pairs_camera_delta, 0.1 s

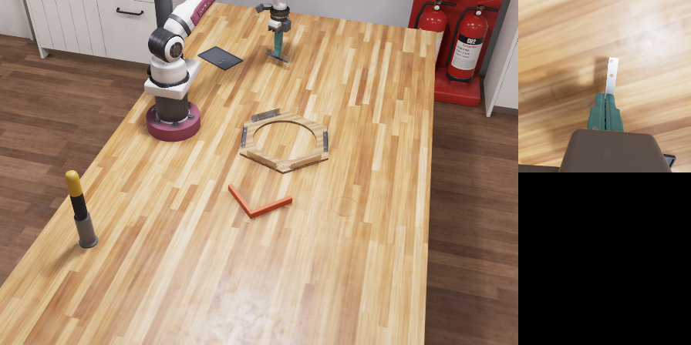R 69 -439 2081, -1 75 67, -60 52 -60, 0. Camera 1107, 2 -75 -66

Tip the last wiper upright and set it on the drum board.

position x=+14 y=+32 z=-44 rotation rx=-0.3 ry=-0.7 rz=-0.3
